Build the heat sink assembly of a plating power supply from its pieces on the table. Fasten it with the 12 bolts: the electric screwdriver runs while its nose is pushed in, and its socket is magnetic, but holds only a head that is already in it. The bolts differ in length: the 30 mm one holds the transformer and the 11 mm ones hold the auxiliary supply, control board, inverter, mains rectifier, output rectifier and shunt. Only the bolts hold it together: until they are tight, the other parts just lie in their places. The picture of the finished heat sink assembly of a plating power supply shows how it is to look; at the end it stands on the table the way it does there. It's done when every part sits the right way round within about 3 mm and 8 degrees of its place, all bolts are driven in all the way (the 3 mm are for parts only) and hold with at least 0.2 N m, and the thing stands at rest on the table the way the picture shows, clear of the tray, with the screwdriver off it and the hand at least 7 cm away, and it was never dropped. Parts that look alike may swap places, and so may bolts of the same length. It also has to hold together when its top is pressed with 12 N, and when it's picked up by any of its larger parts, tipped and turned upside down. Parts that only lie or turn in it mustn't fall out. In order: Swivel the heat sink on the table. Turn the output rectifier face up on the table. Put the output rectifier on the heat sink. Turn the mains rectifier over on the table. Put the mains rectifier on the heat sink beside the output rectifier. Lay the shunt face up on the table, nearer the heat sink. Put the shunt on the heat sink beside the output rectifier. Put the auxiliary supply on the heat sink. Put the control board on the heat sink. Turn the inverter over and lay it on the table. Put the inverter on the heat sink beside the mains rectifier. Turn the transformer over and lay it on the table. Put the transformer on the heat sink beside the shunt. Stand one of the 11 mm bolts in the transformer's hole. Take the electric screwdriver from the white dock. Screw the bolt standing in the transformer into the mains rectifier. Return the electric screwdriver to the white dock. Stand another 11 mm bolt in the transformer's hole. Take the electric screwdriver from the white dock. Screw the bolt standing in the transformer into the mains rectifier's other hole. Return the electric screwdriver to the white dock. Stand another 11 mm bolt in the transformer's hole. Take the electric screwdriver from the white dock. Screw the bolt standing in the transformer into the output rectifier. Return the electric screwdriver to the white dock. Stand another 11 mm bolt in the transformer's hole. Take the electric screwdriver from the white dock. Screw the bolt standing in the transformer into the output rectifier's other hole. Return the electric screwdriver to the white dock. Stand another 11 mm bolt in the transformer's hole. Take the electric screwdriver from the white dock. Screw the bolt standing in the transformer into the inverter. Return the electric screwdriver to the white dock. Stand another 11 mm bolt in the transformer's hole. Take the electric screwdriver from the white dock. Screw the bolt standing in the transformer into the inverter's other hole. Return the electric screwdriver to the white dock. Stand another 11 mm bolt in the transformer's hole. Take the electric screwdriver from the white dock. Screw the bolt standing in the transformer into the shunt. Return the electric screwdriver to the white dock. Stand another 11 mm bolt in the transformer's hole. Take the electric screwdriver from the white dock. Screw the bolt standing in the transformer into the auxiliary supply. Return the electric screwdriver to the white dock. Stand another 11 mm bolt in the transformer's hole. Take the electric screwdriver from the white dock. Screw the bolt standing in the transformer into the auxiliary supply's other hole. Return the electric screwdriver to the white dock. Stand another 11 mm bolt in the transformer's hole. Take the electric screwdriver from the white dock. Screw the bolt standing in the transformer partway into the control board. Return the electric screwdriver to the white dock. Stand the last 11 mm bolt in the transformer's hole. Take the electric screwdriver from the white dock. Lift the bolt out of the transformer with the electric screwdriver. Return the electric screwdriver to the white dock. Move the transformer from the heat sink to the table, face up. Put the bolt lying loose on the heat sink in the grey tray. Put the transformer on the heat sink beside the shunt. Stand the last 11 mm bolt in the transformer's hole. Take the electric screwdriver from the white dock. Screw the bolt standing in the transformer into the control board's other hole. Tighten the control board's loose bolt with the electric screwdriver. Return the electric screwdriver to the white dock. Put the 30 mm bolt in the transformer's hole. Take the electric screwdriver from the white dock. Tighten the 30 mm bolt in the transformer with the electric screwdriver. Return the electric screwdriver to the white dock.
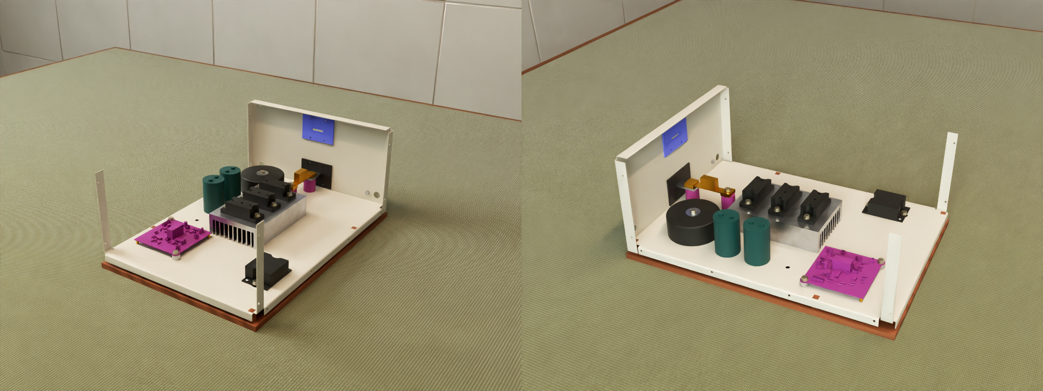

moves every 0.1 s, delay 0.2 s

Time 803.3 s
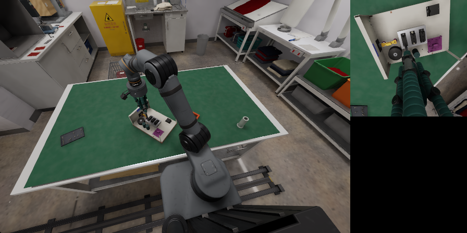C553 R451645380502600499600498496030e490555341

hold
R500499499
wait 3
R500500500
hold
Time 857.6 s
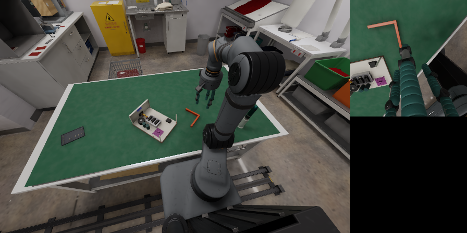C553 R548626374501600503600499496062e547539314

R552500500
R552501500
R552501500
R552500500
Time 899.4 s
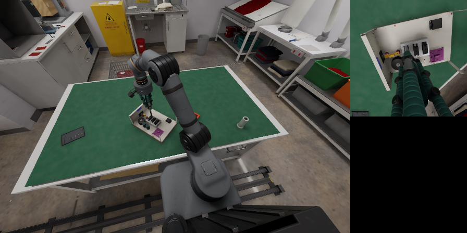C553 R457650389501600500600499496030e492557347

R500504500
hold
Re494499498
hold
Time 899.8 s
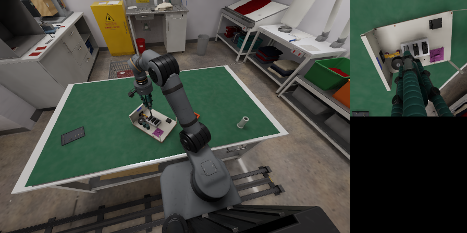C553 R457650389501600499600499496030e492557347

hold
R500504500500500499500
hold
hold
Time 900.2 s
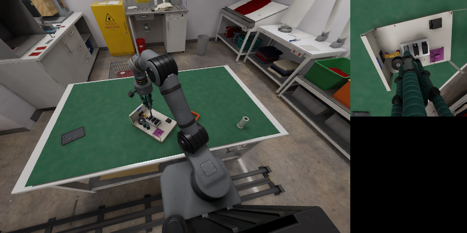C553 R457650389502600499600498496030e491557346

hold
R500503500
R500501500
R500498500
R500494500
R503487500
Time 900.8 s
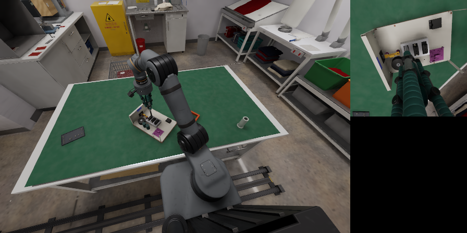C553 R457649389502600499600498496030e490557346

R508476499
R516470498
R523467498
R530466498
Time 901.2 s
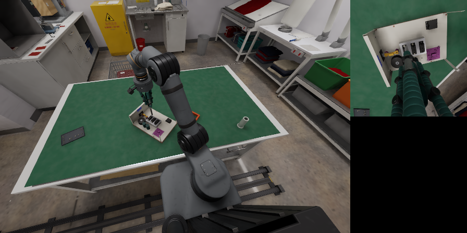C553 R459642388502600499600498496030e492555344

R535465496
R539470495
R542477496
R545485497
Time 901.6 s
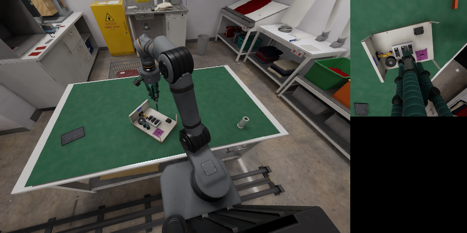C553 R471629387501600500600499496030e503548339

R548493496
R550497495
R551498496
R550499496
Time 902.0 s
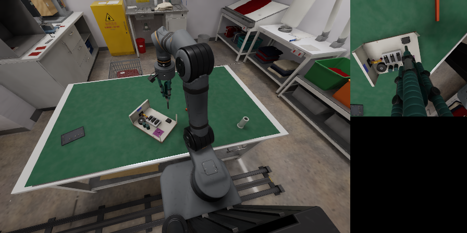C553 R493622385501600500600499496030e515543333

R550500495
R550499494
R550499495
R550499496
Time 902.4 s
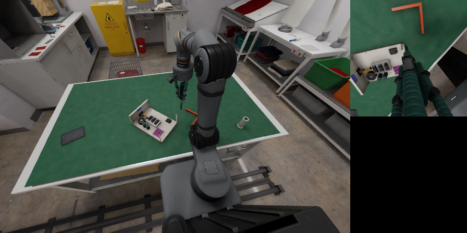C553 R515622384501600500600499496030e528541328

R550499496
R551499496
R551500495
R551500495
